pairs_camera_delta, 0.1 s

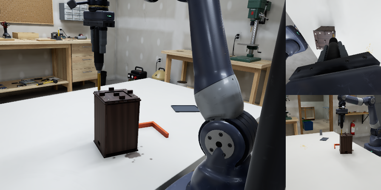R -149 -155 788, -5 95 29, -71 -24 66, 33. Base. Camera 436, 6 -96 -29

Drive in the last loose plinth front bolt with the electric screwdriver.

position x=+0 y=+5 z=+2 rotation rx=-0.1 ry=+0.0 rz=+0.0 grip=-33 | base forward=+0 left=+0 turn_left=+0.0
